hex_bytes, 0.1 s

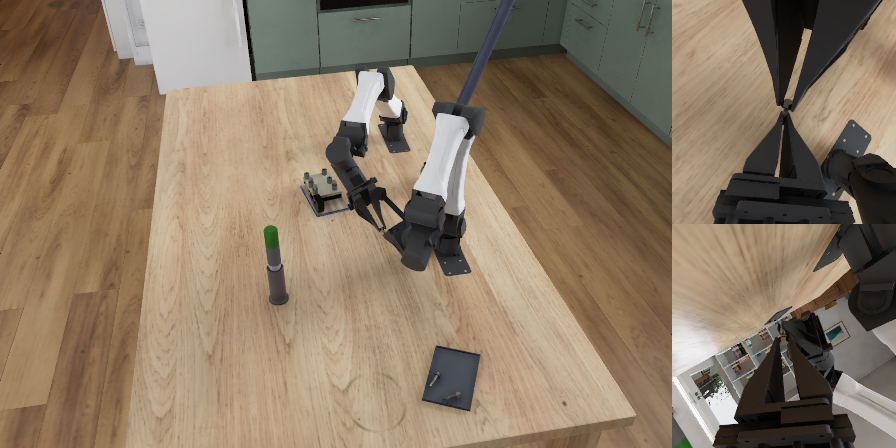R 75 969 1273, 47 43 -77, 88 -33 35, 13. L 90 983 1255, -34 77 53, 78 -8 62, 4. Camera 1064, -2 60 80, 100 4 0

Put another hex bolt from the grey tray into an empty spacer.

800800800800800800DCF800800800800800800BDB
